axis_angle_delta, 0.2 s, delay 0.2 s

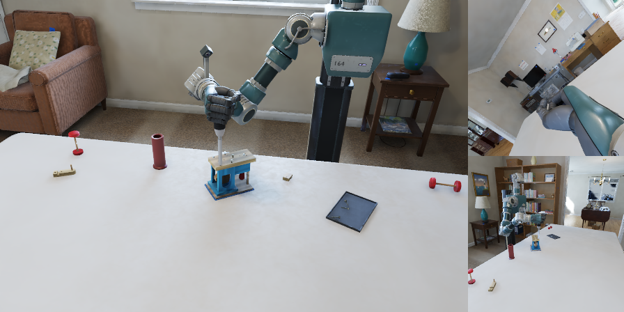R 558 -296 300, 35 93 -6, 94 -35 5, 0, tips 36 65 102, 20 41 66, 5 39 66, -10 34 66, -22 30 63. Base. Camera 1397 -197 662, -85 -12 -51, -15 99 1

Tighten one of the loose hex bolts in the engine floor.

position: 0.0 0.0 -0.2; rotation: 0.98 -0.13 -0.12 0.9; thumb: -0.2 0.2 -0.1; index: 0.0 0.5 -1.0; middle: -0.1 0.5 -1.2; ring: -0.1 0.5 -1.9; little: 0.0 1.1 -1.8
base: 0.0 0.0 0.0
